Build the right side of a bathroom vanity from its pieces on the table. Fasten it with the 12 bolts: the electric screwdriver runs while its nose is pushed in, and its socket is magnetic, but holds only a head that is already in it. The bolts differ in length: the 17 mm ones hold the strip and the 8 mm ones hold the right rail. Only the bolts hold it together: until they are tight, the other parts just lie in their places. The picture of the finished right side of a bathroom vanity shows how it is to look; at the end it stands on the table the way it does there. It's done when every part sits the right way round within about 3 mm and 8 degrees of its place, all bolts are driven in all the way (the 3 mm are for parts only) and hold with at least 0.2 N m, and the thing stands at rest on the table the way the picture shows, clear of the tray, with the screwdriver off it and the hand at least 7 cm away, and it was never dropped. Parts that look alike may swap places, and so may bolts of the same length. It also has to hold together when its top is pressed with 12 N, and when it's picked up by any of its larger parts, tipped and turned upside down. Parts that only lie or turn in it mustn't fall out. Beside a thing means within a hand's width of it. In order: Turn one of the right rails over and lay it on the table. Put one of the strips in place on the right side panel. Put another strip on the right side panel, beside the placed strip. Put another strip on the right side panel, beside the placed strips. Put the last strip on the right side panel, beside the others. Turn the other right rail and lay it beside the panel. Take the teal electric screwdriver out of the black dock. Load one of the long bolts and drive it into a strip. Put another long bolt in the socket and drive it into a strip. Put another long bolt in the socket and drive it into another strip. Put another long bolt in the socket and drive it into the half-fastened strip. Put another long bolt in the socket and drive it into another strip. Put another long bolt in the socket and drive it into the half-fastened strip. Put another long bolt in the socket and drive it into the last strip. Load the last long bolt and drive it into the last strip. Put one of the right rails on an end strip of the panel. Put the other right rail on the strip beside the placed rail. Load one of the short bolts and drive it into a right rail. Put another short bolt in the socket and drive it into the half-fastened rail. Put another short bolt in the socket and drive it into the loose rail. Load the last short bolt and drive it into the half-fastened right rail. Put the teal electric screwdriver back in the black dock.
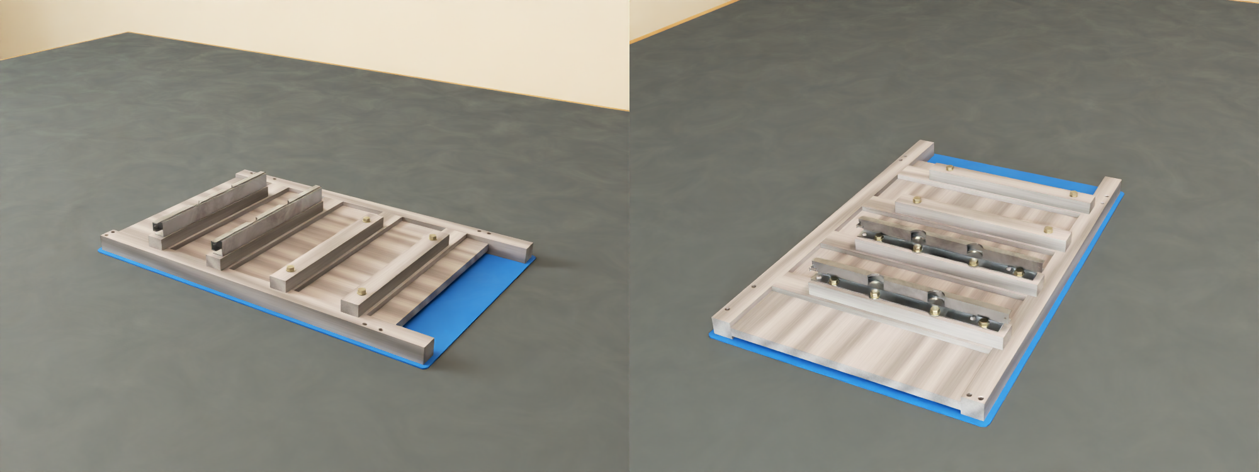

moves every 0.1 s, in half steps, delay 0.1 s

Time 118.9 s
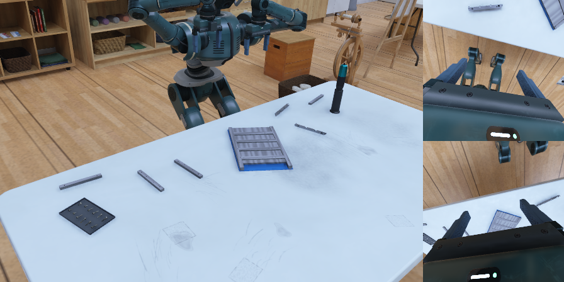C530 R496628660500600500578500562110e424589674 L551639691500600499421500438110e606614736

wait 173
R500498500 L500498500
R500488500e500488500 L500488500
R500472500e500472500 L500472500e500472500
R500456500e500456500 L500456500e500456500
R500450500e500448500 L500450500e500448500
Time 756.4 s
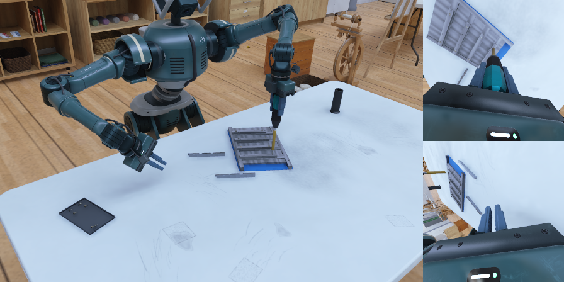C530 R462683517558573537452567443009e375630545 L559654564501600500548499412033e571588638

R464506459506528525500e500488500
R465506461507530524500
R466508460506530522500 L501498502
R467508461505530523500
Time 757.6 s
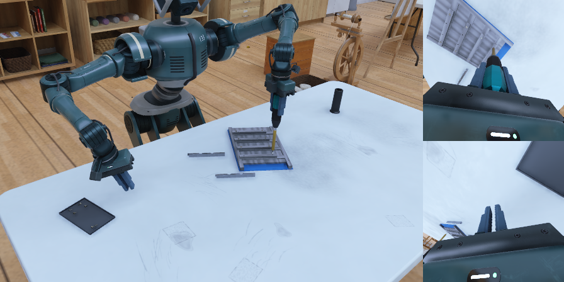C530 R439687492535593513406535504009e376628544 L559654564501600500548499412033e572588638

R462508460498534515500
R462510460498536515500
R462512460498536515500
R464512459497536514500
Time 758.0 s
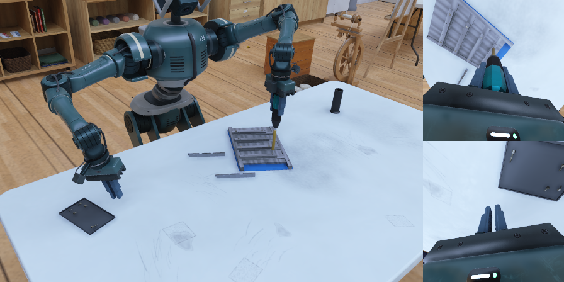C530 R432689483527596505407524528009e377628543 L559654564501600500548499412033e572588638

R464512459496536512500
R465518461496536512500
R464530463495534510500
R468538470495530510500
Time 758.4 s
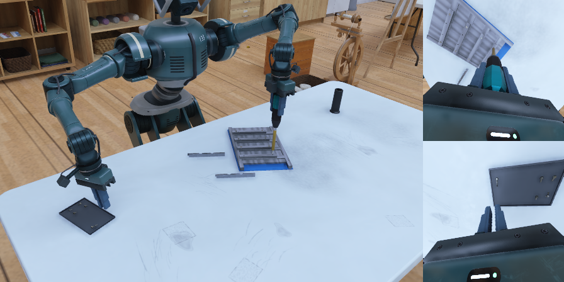C530 R424692474518598497416517552009e379629542 L559654564501600500548499412033e572588638

R475538478495522508500
R485530483496514505500
R493520492497508502500
R499510498e501494497
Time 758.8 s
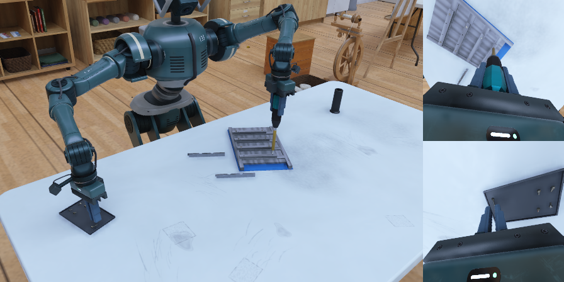C530 R418700469511599491426514565009e381631541 L559654564501600500548499412033e572588638

hold
hold
hold
hold
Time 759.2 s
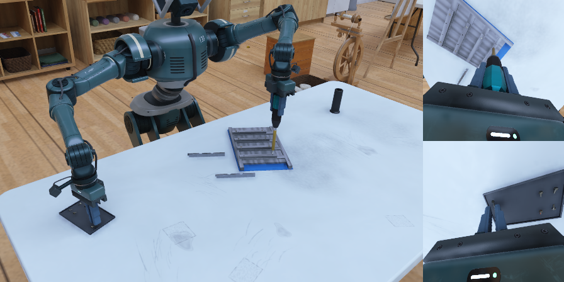C530 R418701469511599490426515566009e381630540 L559654564501600500548499412033e572588638

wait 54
R499504503 L500500500
R499512503500498500500 L502502499
R499514503 L502504499
R501512502 L500506500
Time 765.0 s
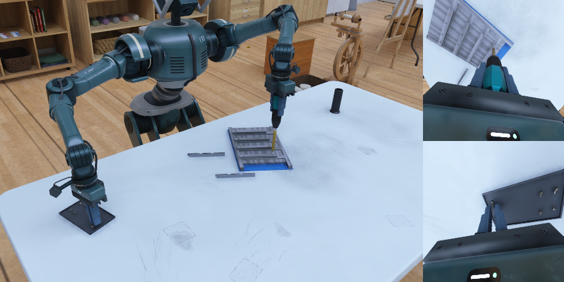C530 R418702469511599490426515566009e381630540 L559655564501600500548499412033e572588638

R501508502 L500504500
R501506502 L500500500
R497502502
R494502506
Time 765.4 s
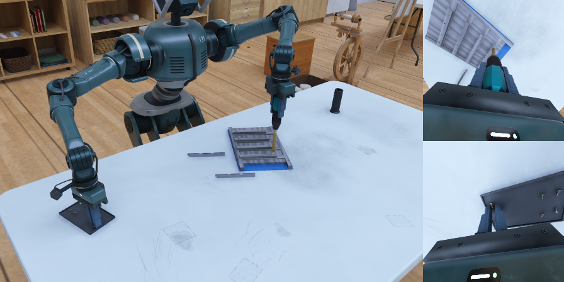C530 R418704469511599490426515565009e381631540 L560656564501600500548499412033e572589638

R491502508
R491502508
R493504504506500506500
R497506502512500512500
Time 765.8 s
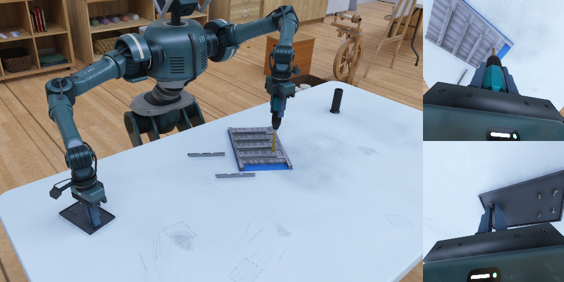C530 R417704470511599490426515565008e380630541 L560656564501600500548499412033e572589638

R500506500514500515500
R500508500511500514500
R502504499508500509500
hold
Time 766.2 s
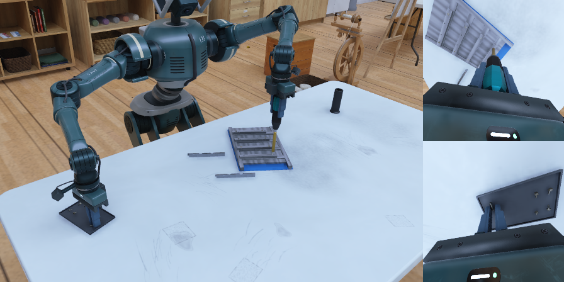C530 R417704471502600498425503566009e385632538 L560656564501600500548499412033e572589638

hold
R500504500500500500491
hold
hold
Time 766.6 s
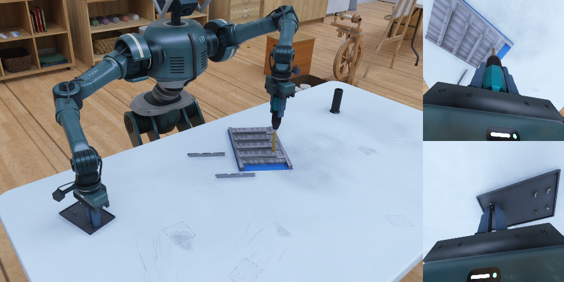C530 R417704471500600500425500566006e387632537 L560656564501600500548499412033e572589638

hold
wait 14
L499500498
L501504497
L502506499
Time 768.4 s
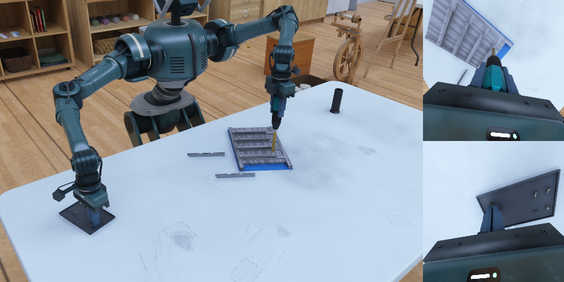C530 R417704471500600500425500566002e387632537 L560656564501600500548499412033e572589638

L500506500
L498506501
L498504501
L497502499
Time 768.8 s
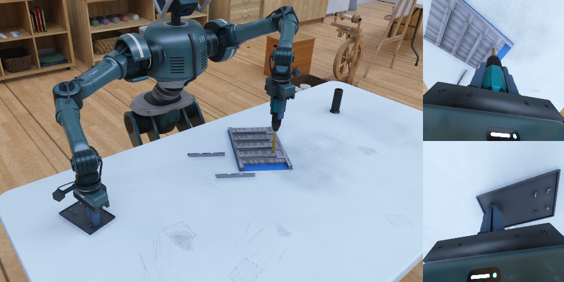C530 R417704471500600500425500566002e387632537 L560658564501600499548499412033e572590638

hold
L500502500
L504502502
L504502500
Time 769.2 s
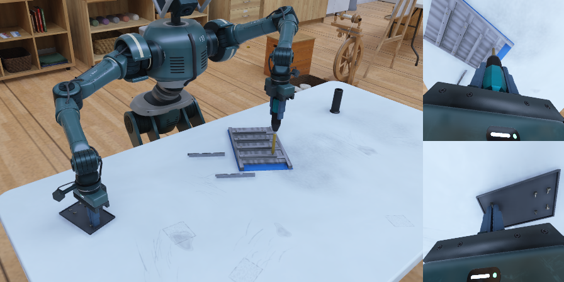C530 R417704471500600500425500566002e387632537 L560658564501600499548499412033e572590638

L501502497
L497502499
L495500503
hold
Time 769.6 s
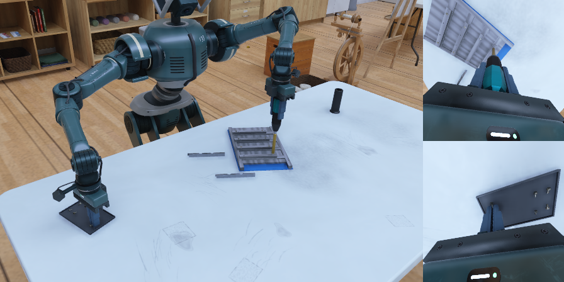C530 R417704471500600500425500566002e387632537 L560658564501600500548499412033e572590638

L502500499
hold
hold
hold
